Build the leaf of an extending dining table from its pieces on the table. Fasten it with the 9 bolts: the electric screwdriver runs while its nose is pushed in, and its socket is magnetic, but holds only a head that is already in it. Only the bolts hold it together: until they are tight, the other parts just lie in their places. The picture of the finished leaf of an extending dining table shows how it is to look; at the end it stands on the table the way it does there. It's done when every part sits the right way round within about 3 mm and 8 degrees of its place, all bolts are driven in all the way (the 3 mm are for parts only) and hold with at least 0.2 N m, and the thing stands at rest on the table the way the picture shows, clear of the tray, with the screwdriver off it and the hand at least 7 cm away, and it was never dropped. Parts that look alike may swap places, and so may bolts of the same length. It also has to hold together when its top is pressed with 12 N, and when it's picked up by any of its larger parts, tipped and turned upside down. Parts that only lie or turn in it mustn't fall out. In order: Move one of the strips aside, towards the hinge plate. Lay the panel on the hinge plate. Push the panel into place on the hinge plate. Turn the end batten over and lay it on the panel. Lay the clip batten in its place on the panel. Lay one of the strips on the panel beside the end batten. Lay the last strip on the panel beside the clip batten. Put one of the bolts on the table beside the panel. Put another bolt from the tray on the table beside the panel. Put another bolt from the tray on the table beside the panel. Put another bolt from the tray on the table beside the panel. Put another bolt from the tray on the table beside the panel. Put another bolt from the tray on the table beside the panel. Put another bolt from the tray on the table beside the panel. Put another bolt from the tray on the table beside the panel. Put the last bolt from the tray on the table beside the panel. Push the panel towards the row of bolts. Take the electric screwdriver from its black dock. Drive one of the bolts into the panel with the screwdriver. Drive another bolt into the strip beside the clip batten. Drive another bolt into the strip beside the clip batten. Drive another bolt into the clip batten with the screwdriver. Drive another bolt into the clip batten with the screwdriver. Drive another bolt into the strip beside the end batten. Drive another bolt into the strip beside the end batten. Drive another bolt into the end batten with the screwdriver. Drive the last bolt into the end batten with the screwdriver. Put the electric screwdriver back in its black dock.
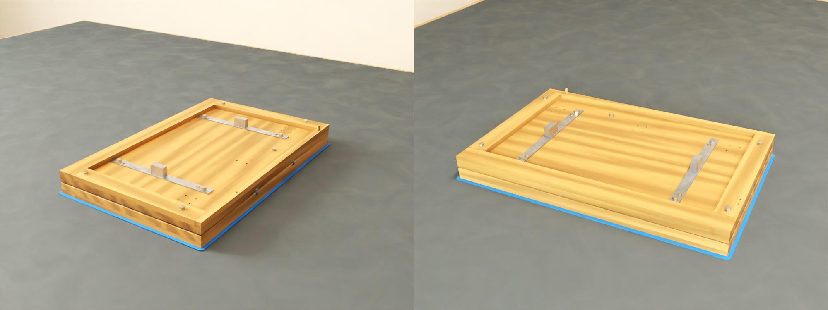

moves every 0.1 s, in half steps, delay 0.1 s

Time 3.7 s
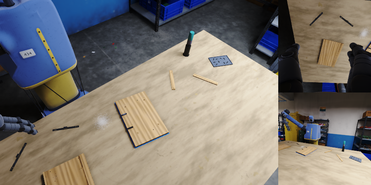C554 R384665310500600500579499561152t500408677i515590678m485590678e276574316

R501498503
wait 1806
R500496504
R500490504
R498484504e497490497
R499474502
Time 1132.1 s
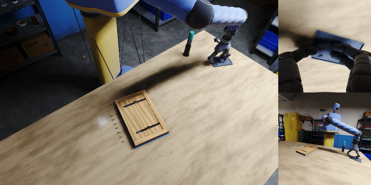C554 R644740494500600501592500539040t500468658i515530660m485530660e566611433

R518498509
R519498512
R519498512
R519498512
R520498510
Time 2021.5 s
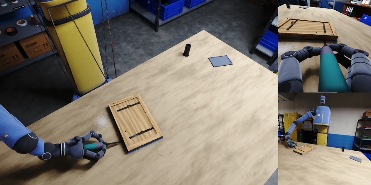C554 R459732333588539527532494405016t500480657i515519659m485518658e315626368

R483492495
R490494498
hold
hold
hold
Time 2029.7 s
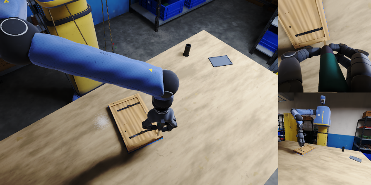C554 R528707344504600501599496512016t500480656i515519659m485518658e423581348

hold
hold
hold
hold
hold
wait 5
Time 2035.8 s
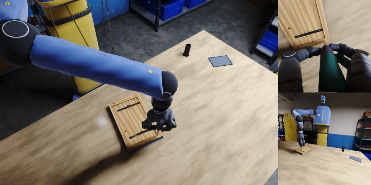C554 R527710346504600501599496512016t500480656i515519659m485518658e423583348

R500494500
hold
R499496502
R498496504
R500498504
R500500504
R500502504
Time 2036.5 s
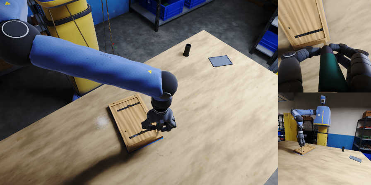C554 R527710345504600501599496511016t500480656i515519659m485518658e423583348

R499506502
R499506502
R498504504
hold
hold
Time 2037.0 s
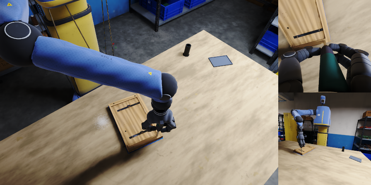C554 R527712345504600501599496512016t500480656i515519659m485518658e424584349

hold
hold
R501498503
R501502503
R501504503
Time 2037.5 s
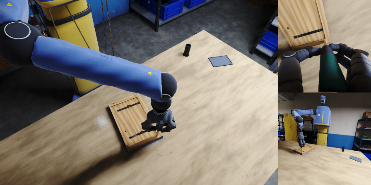C554 R527712345504600501599496512016t500480656i515519659m485518658e423584349

R498504504
R498504504
R499506502
hold
R498506504
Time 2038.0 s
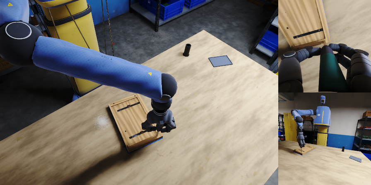C554 R527713345504600501599496512016t500480656i515519659m485518658e424584349

hold
hold
hold
R499506502
hold
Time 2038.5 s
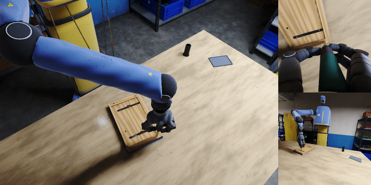C554 R527713345504600501599496512016t500480656i515519659m485518658e424585349

hold
R498506504
hold
hold
hold
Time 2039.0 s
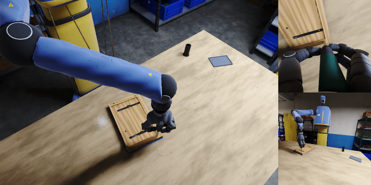C554 R527713345504600501599496512016t500481656i515519659m485518658e424585349

R499506502
hold
hold
R498506504
hold
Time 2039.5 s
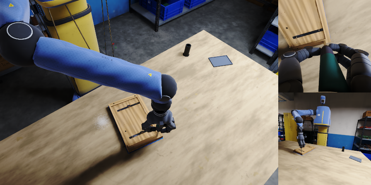C554 R527714345504600501599496512016t500481656i515519659m485518658e424585349

hold
R499506502
hold
hold
R498506504
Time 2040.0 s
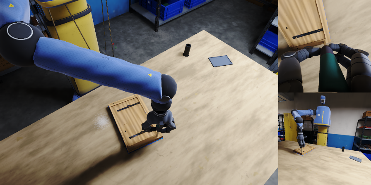C554 R527714345504600501599496512016t500481656i515519659m485518658e424585350

hold
R499506502
hold
hold
R498506504
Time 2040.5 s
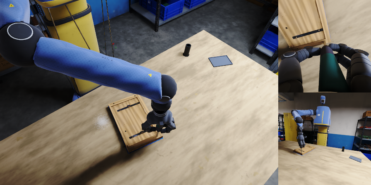C554 R527714345504600501599496512016t500481656i515519659m485518658e424585350

hold
hold
R499506502
hold
hold
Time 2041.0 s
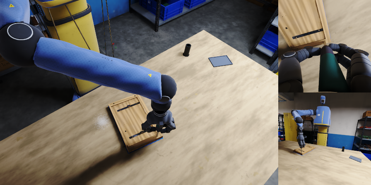C554 R527714345504600501599496512016t500481656i515519659m485518658e424585350

hold
R499506502
hold
hold
hold
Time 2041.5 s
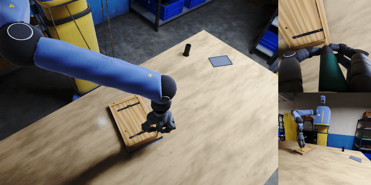C554 R527714345504600501599496512016t500480656i515519659m485518658e424585350

hold
hold
hold
hold
Rt500512494
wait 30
R501504503
R501500503
R499492502
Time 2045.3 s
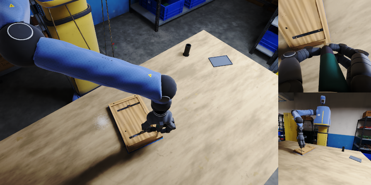C554 R527714345504600501599496512016t500480656i515519659m485518658e424586350

R499480502
R490474498503504499500
R479466489509514499500
R459468479518524499500
R444476468526534500500
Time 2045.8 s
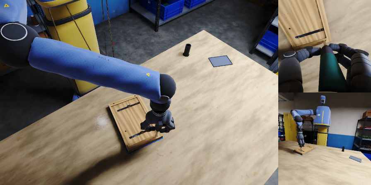C554 R525710344504600503600496507016t500481657i515520659m485519658e420584347

R430486461530540499500
R423490456532542496500
R417496460531540493500e402524480
R412500462529540492500
R408504465530542491500
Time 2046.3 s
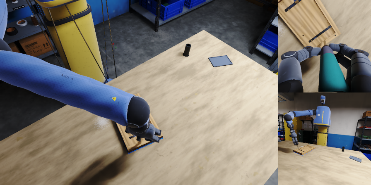C554 R505707334514595528595495469016t500481657i515520659m485519658e392589340

R406508466529542488500
R405512468528540485500
R405512472526538483500e369536509
R404514476525540482500
R404516481524540479500
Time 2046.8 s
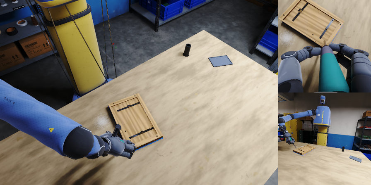C554 R481710325537584540577497436016t500481657i515520659m485519658e356599341

R416524490522540479500
R430534497521540476500e382546545
R450540506517540474500e398540545
R464546514515542474500e406536546
R475548518515540474500
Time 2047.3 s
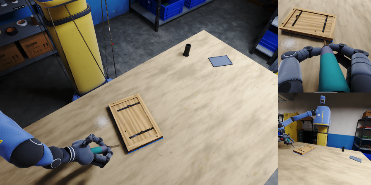C554 R464718323565567536550499413016t500481657i515520659m485519658e326609352

R482544518512532477500
R486536514507522483500
R494526509502514490500
R500518504
R503508503
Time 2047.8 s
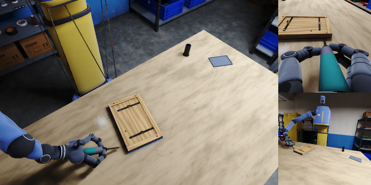C554 R460728325580554525530500405016t500481657i515520659m485519658e317618361

R501502503
hold
R499496502499500502500
hold
hold
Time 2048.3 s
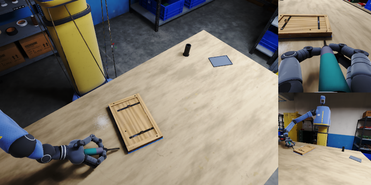C554 R460729325580554525530500405016t500481657i515520659m485518658e317618362

hold
hold
hold
hold
hold
hold
hold
hold
hold
hold
hold
hold
hold
hold
hold
hold
hold
hold
hold
hold
hold
hold
hold
hold
hold
hold
hold
hold
hold
hold
hold
hold
hold
hold
hold
hold
hold
hold
hold
hold
hold
hold
hold
Rm500489494
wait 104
R500496504498498499500
R504496506494496498500
R508496507492496499500
R510494508490494498500
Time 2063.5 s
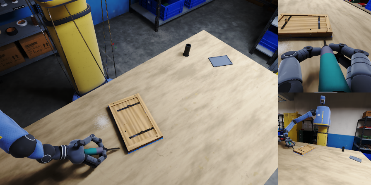C554 R461730326580554525531498405016t500481657i515520659m485518658e318619361

R510494508490494498500
R508496507493494497500
R504500506
R501502503
R499502502497500501500
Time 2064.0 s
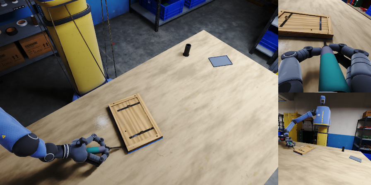C554 R463730327580554526535492407016t500481657i515520659m485518658e319619361

R498502504
R499494502500500500500
R499492502
R501492503499500502500
hold
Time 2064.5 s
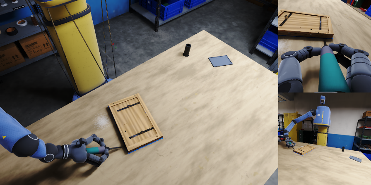C554 R463730327581553526535491407016t500481657i515519659m485518658e319619361

hold
hold
hold
hold
hold
hold
hold
hold
hold
hold
hold
hold
hold
hold
hold
hold
hold
hold
hold
hold
hold
hold
hold
hold
hold
hold
hold
hold
hold
hold
hold
hold
hold
hold
hold
hold
hold
hold
hold
hold
hold
hold
Rm500489493
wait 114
R500494504
R502494505
R505494504
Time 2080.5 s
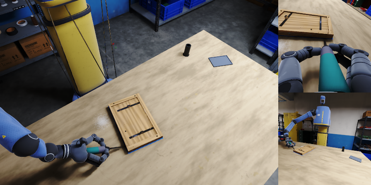C554 R463730327580554525535491407016t500481657i515519659m485518658e319619361

R508494501
R508496501
R505496504
R504496506
R504496506
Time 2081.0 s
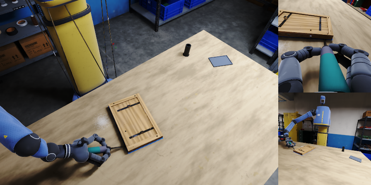C554 R465730327580554525535491407016t500481657i515519659m485518658e320619361

hold
R503496503
R503496503
R503498503
R500498504507506503500
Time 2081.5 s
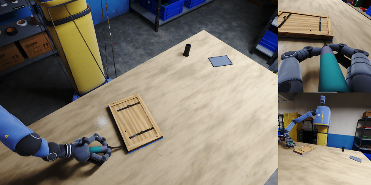C554 R465730328580554525535491407016t500481657i515519659m485518658e320620361

R502496505520514508500
R503494503506504502500
R502496501468480489500
R502496501466478488500
R501496503496498498500
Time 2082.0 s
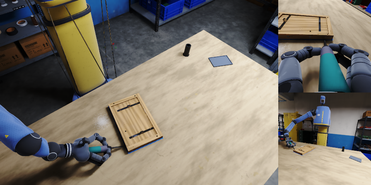C554 R465730328581554525538484409016t500481656i515519659m485518658e320619361

R500498504516510504500
R498500504513508499500
R497502501508502490500
R497504501505500487500
R497504501505500489500
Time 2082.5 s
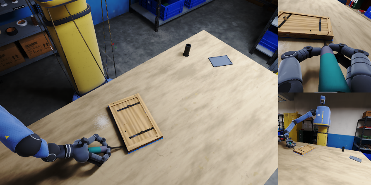C554 R465730328583550526535491407016t500481656i515519659m485518658e320622363

R498504504505500489500
R499504502503500488500
R499502502502500490500
R499500502502500494500
hold
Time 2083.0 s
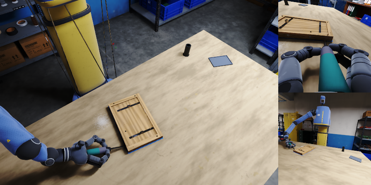C554 R465732327587540528534491406016t500481656i515519659m485518658e322626365

R498496504
R496496500
R490496498
R484494496
R480494496
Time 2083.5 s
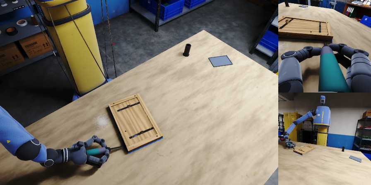C554 R463732327588539528534491406016t500481656i515519659m485518658e321626366

R478492495e496490494
R482492497
R488494497
R494496500
R497496501
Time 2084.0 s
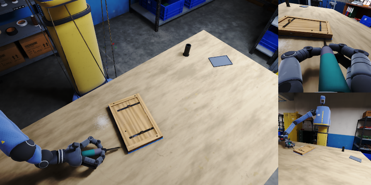C554 R459732326588539528534491406016t500481656i515519659m485518658e319624365

hold
hold
hold
hold
hold
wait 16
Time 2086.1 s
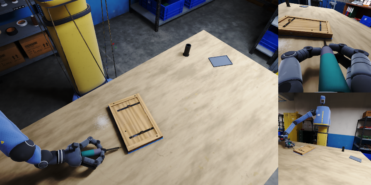C554 R459732325588539528534491406016t500481656i515519659m485518658e319624365

hold
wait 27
R501490503
R502484501497496503500
R510468497494490510500
R522450494490480520500
